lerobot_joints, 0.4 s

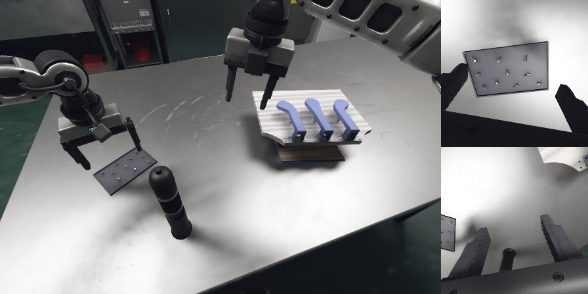R joints 90 29 -74 92 92 -99 80, 470 -86 982, 3 12 -99, -29 -95 -12, 64. L joints 96 51 -106 103 -89 78 -104, 445 234 855, 0 0 -100, -42 91 0, 110. Torso joints 353. Base. Head -4 48. Camera 118 -6 1225, 67 -5 -74, -7 -100 0
{"right_j1.pos": 89.9, "right_j2.pos": 28.8, "right_j3.pos": -74.2, "right_j4.pos": 91.6, "right_j5.pos": 92.1, "right_j6.pos": -98.6, "right_j7.pos": 80.0, "right_grip.pos": 58, "left_j1.pos": 96.0, "left_j2.pos": 50.6, "left_j3.pos": -106.2, "left_j4.pos": 102.5, "left_j5.pos": -88.8, "left_j6.pos": 78.2, "left_j7.pos": -104.0, "left_grip.pos": 100, "t1.pos": 353.4, "forward.pos": 0.0, "left.pos": 0.0, "turn_left.pos": 0.0, "pan.pos": -4.1, "tilt.pos": 48.0}

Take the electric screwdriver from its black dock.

{"right_j1.pos": 93.2, "right_j2.pos": 19.1, "right_j3.pos": -73.5, "right_j4.pos": 95.2, "right_j5.pos": 95.9, "right_j6.pos": -99.5, "right_j7.pos": 103.7, "right_grip.pos": 58, "left_j1.pos": 95.7, "left_j2.pos": 50.8, "left_j3.pos": -106.4, "left_j4.pos": 102.7, "left_j5.pos": -89.4, "left_j6.pos": 77.6, "left_j7.pos": -103.8, "left_grip.pos": 100, "t1.pos": 356.8, "forward.pos": -0.1, "left.pos": 0.0, "turn_left.pos": 0.0, "pan.pos": -4.2, "tilt.pos": 48.0}
